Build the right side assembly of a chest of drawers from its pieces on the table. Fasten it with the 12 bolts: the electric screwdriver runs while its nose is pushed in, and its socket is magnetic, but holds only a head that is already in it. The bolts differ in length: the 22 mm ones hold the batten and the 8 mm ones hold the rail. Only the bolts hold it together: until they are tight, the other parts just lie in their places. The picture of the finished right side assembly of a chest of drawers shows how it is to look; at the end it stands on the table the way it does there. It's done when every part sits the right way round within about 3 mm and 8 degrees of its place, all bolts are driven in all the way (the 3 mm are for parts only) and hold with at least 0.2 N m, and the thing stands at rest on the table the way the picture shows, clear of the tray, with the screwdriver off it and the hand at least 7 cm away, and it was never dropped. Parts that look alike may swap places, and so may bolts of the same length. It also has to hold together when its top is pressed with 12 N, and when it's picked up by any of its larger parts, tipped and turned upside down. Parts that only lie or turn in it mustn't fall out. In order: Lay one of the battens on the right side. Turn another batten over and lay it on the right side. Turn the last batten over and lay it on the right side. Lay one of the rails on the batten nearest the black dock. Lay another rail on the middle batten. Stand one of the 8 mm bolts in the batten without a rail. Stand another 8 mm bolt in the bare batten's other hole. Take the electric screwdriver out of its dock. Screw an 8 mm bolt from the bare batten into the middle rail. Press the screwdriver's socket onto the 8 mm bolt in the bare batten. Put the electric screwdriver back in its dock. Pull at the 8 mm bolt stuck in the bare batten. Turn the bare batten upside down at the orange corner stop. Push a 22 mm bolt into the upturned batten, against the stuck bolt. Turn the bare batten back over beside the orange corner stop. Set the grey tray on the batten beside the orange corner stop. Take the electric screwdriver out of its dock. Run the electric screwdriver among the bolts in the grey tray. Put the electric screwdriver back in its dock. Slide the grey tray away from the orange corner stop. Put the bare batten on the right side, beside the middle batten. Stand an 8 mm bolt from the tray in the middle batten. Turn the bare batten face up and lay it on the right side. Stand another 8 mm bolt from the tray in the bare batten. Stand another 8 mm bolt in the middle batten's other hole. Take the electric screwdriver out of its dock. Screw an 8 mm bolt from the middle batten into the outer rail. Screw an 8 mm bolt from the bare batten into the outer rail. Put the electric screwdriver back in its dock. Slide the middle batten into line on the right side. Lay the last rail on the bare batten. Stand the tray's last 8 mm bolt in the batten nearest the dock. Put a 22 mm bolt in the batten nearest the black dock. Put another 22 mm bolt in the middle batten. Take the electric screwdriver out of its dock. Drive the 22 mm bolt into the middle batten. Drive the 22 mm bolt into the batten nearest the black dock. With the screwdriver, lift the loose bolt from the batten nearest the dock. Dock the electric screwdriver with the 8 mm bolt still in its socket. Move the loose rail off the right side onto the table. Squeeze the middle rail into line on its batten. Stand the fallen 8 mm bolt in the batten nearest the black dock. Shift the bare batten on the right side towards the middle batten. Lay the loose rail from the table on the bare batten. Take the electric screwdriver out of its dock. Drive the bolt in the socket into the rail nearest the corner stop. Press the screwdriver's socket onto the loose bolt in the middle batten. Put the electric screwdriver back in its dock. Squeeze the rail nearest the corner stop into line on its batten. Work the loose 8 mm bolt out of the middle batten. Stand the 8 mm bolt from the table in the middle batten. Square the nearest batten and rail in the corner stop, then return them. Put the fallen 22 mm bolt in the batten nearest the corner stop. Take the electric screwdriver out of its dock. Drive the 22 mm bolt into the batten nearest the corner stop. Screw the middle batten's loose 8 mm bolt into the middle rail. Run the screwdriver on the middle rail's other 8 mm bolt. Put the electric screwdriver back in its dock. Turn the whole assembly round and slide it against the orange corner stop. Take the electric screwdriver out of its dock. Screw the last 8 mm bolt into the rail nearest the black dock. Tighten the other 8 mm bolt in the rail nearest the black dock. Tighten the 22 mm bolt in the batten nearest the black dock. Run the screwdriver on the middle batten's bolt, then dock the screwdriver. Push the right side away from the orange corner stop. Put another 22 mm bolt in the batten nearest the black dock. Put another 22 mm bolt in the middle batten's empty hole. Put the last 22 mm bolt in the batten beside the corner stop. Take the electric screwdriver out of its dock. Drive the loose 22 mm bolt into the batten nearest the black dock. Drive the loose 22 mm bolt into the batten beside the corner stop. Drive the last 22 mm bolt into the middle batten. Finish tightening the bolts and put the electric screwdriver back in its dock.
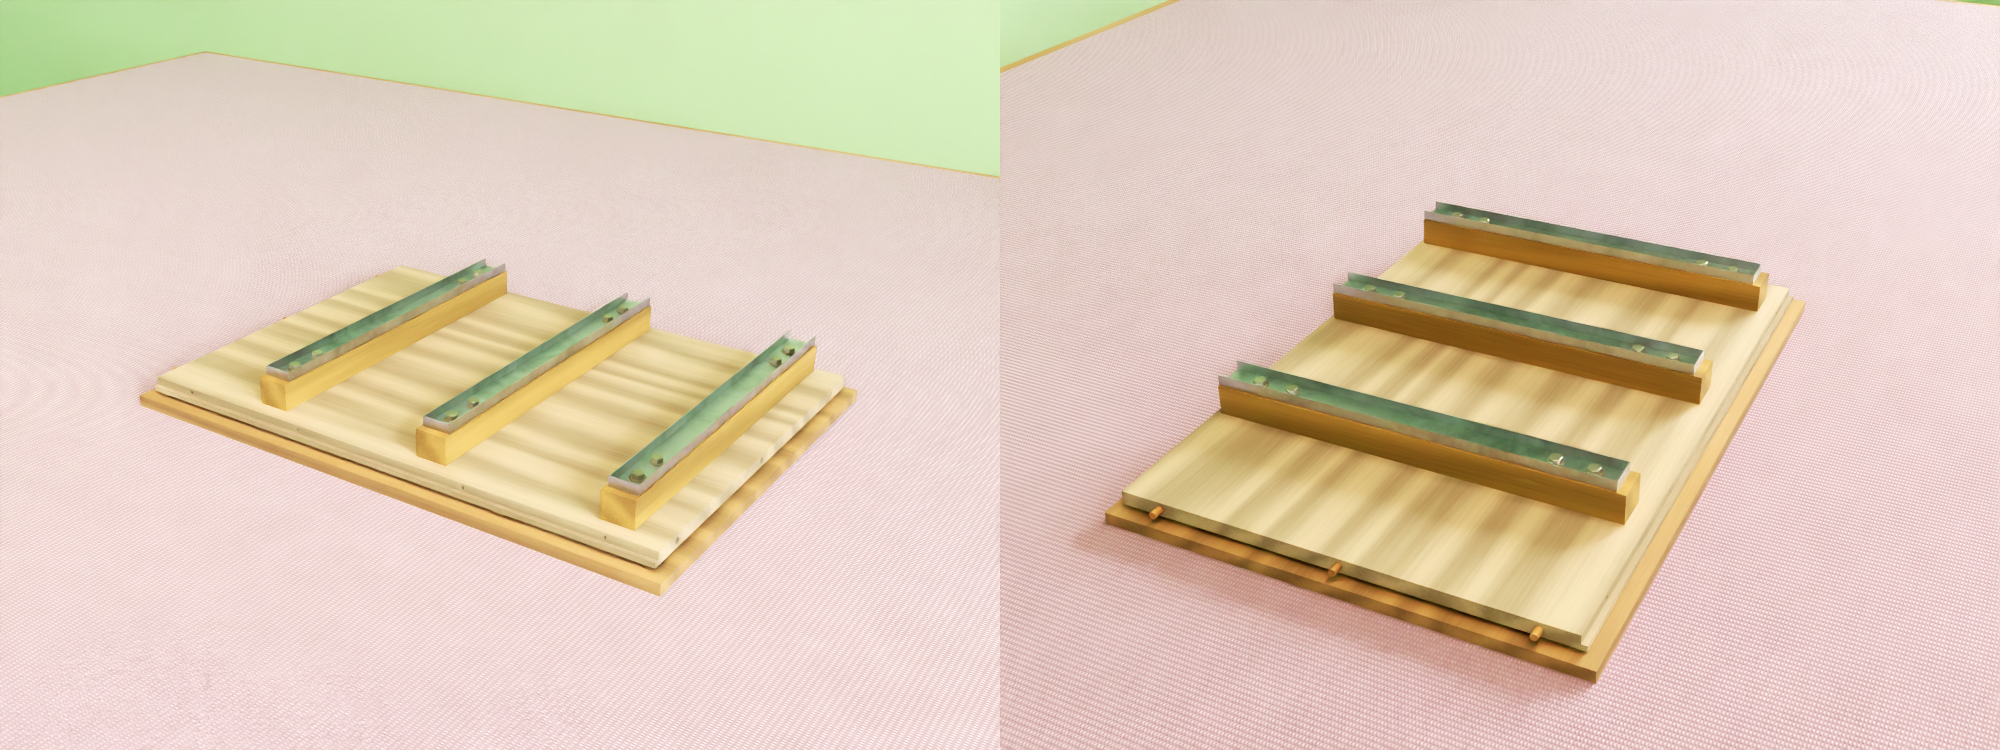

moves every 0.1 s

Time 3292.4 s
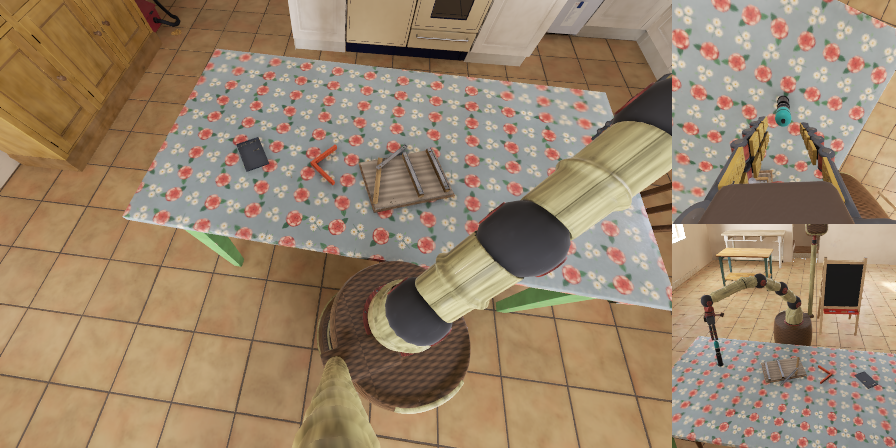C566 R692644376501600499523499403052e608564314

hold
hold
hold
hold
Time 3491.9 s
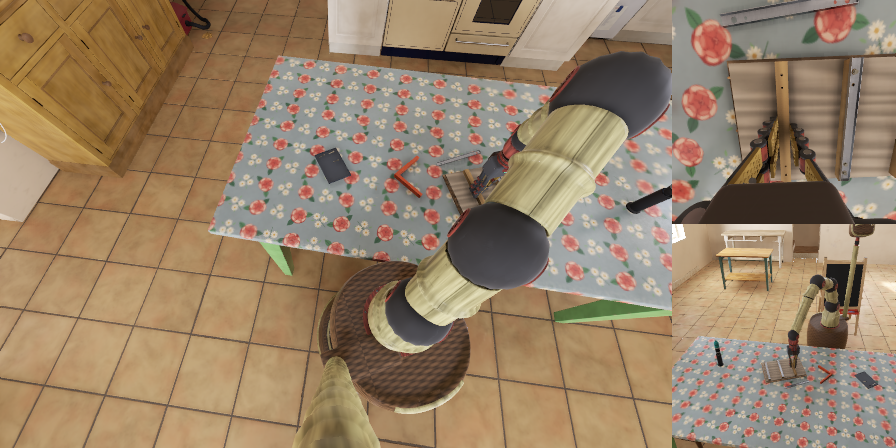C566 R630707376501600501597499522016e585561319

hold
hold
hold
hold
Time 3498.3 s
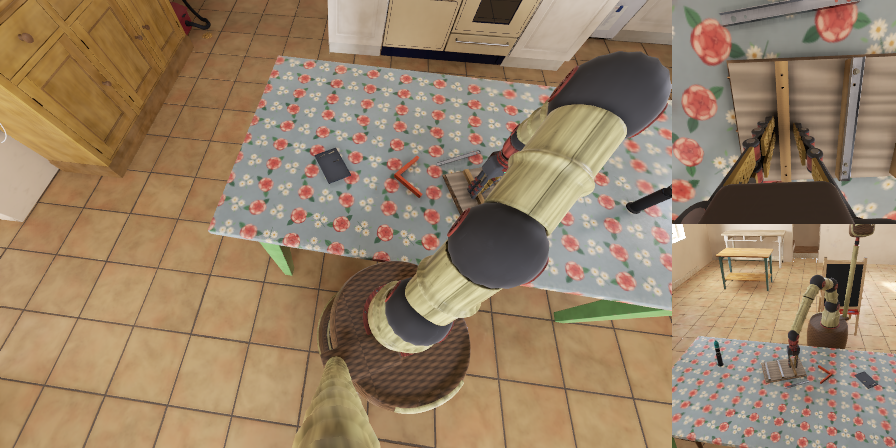C566 R630707376501600500597499522030e585561319

hold
hold
hold
hold
hold
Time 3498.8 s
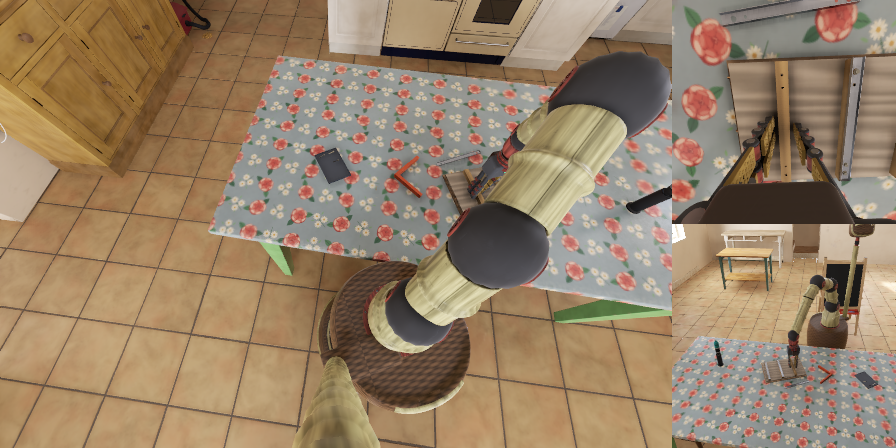C566 R630707376501600500597499522030e585561319

hold
hold
hold
hold
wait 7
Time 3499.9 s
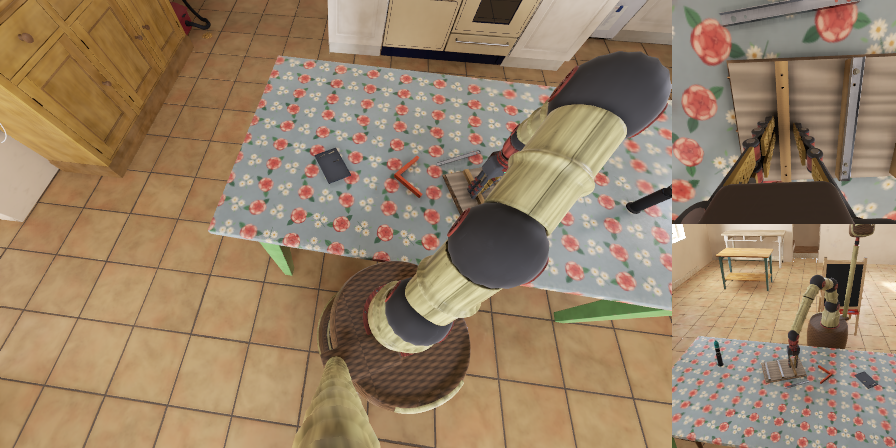C566 R630707376501600500597499522030e585561319

hold
hold
hold
hold
hold
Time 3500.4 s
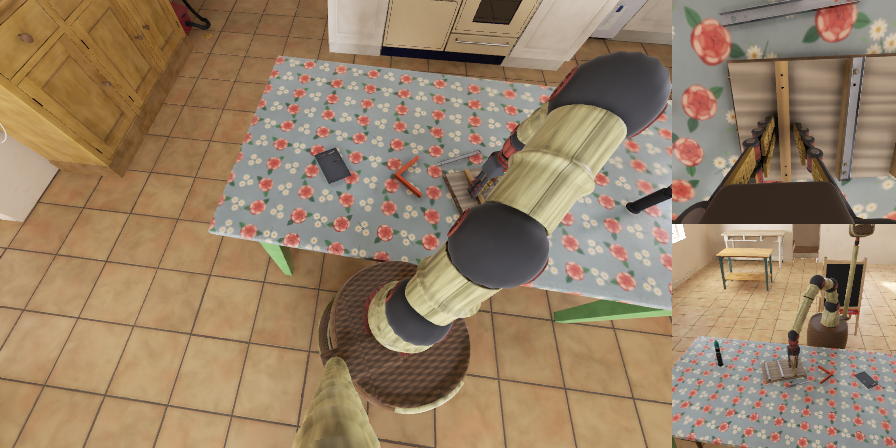C566 R630707376501600500597499522030e585561319

hold
hold
hold
hold
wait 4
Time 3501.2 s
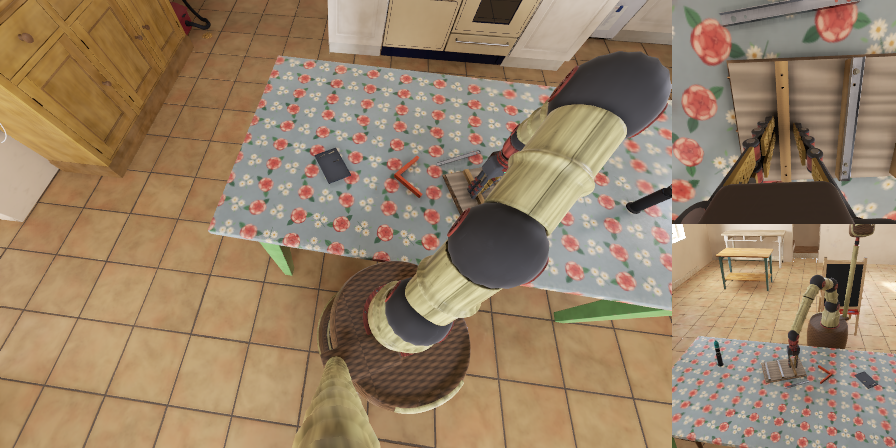C566 R630707376501600500597499522030e585561319

R500497499
R499496498
R499494498
R499491498
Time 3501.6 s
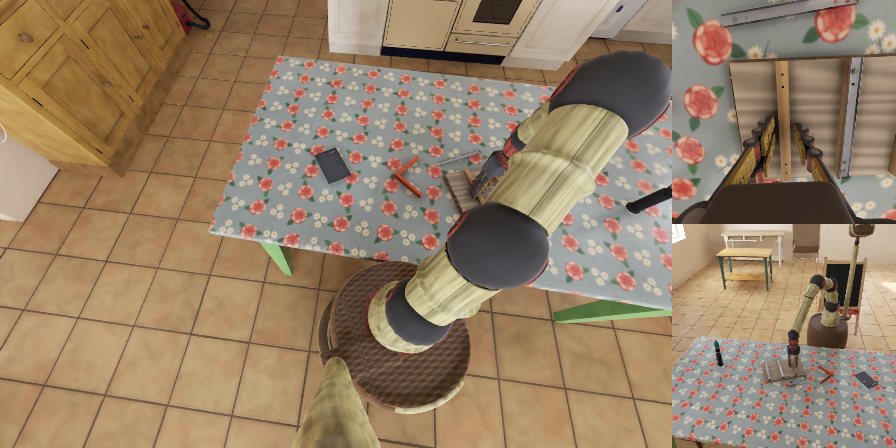C566 R630706376501600500597499522030e585560319

R500489499
R500489499
R500490499
R499492499
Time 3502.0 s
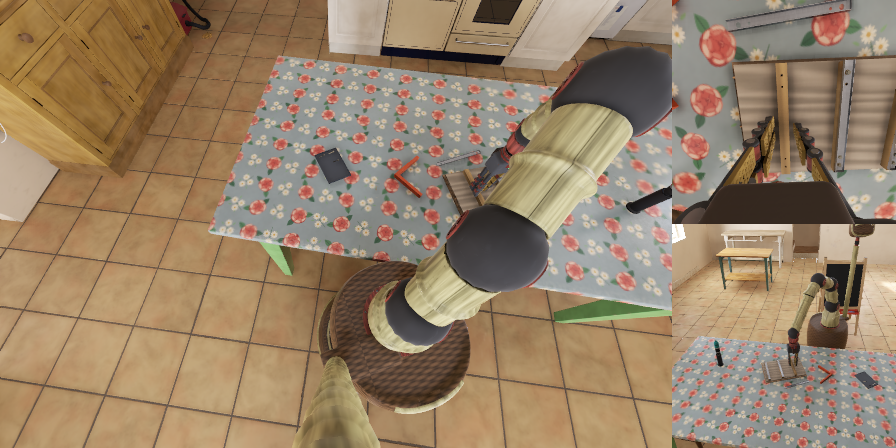C566 R631702376501600500597499522030e584558318

R499495499
hold
hold
hold
hold
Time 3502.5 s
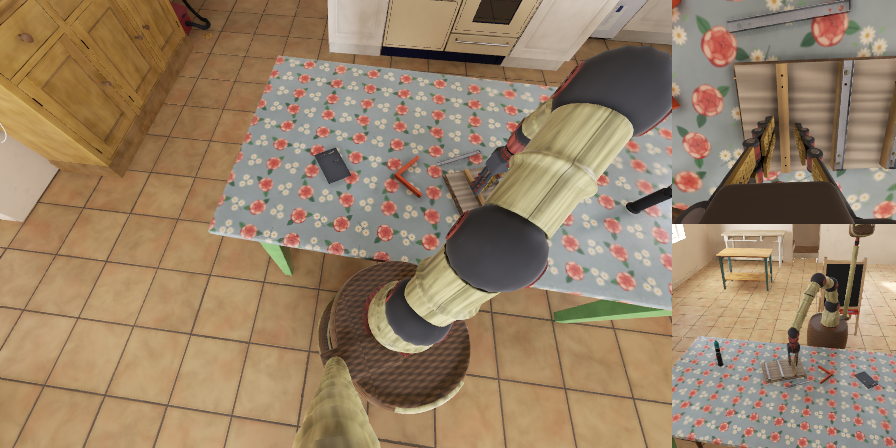C566 R630701376501600500597499522030e584558317

hold
R499497499
R499495499
R500491500
R500485500501501500500
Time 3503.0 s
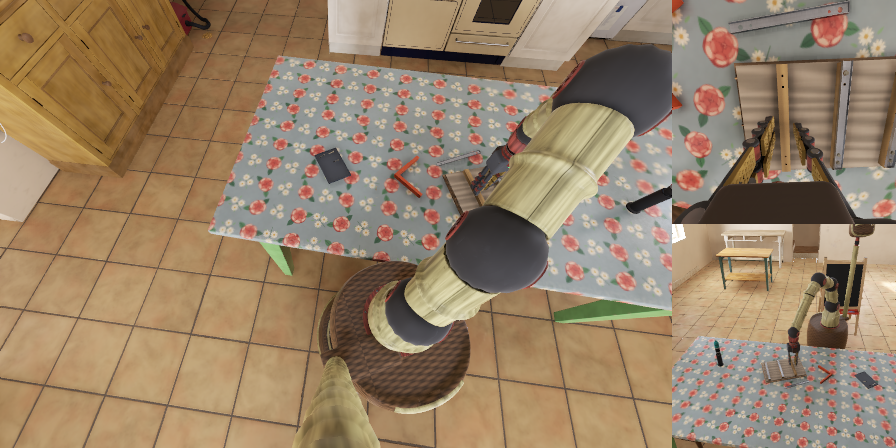C566 R630700376501600500597499522030e583557317

R500482503501504500515
R499482508500509500500
R497485515500514500500
R496491522500521500500
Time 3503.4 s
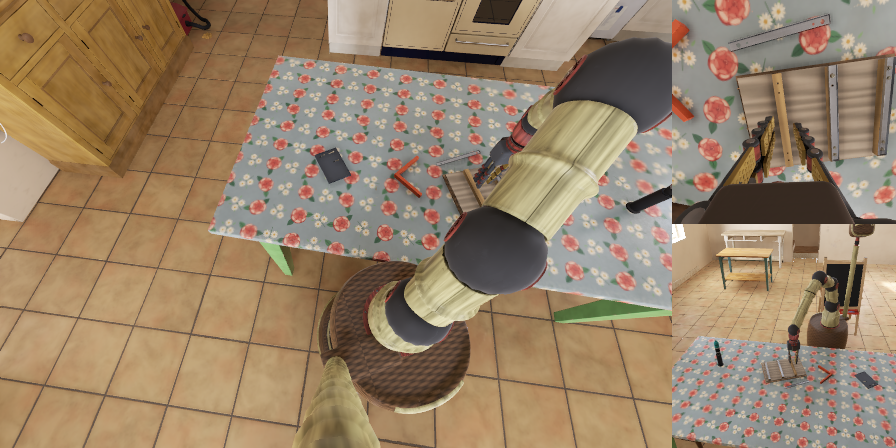C566 R630693380501600501600499510031e581555316

R495496527500526500500
R495499529500529500500
R494499529500531500500
R494500529501532500500
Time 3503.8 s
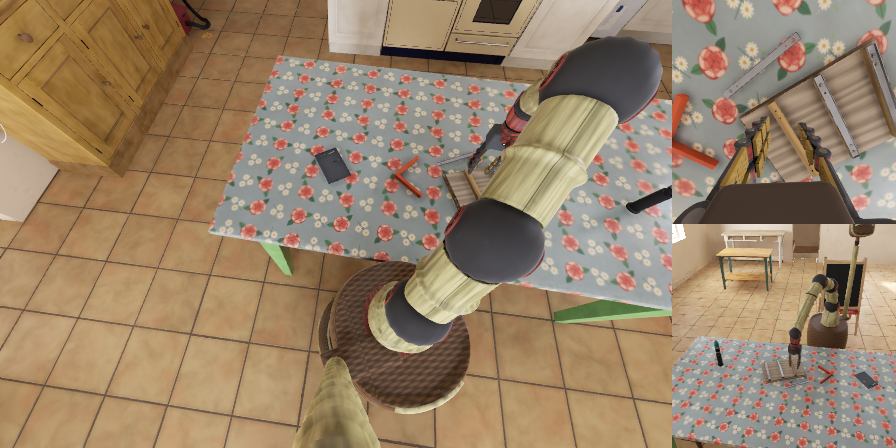C566 R628693392501600500595499468045e581559323

R495500530501531500500
R496499531501531500500
R497499531500531500500
R496499531500531500500
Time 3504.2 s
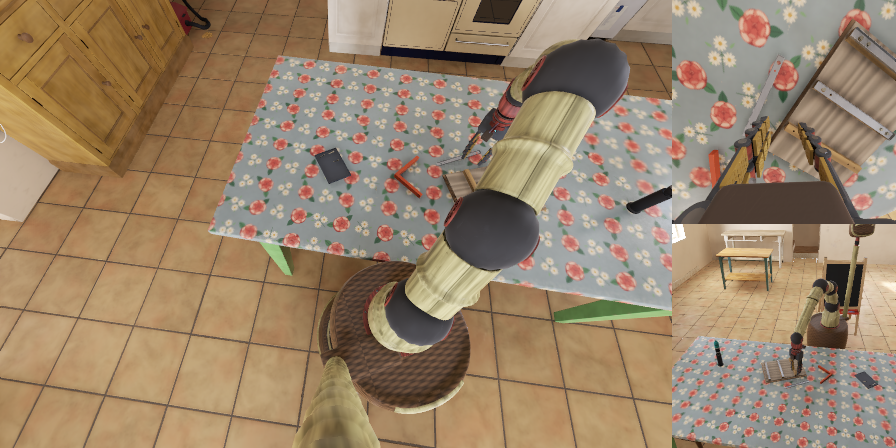C566 R626694405501600500571499429045e581565331

R496500529501529500500
R496503525501525499500
R497505518501520499500
R497508512501513500500
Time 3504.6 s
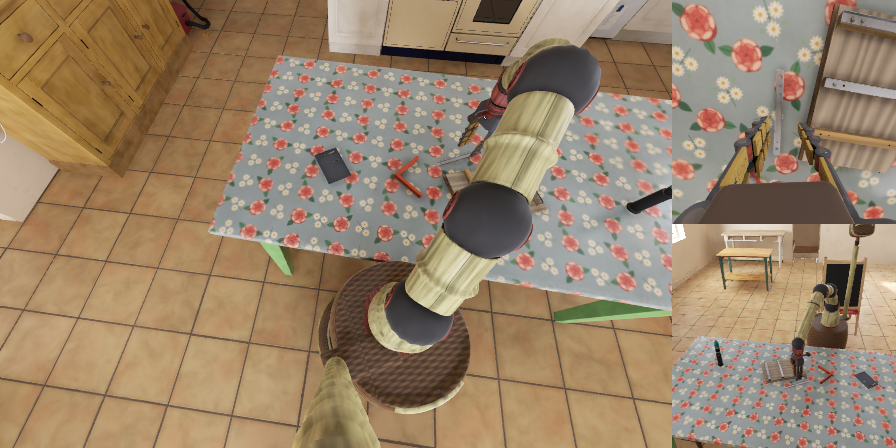C566 R625695415501600500542499409045e581571337

R498508506501507500500
R499506502501503500500
R499503500
hold
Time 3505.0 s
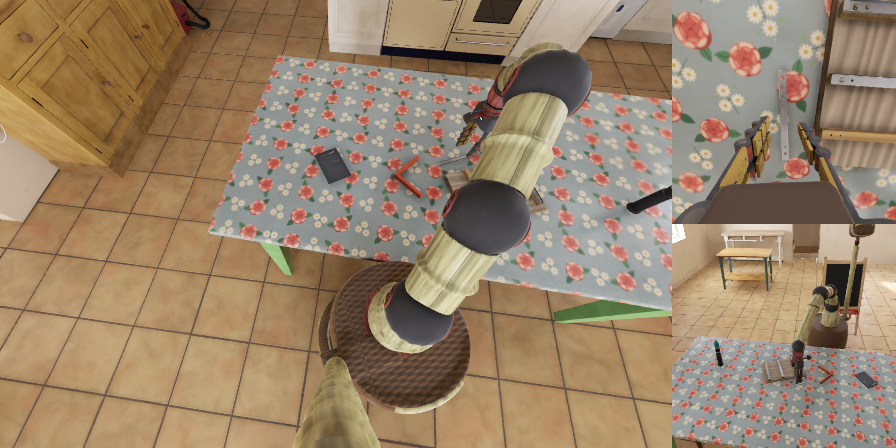C567 R625699418501600500533500406045e582573339

hold
hold
hold
hold
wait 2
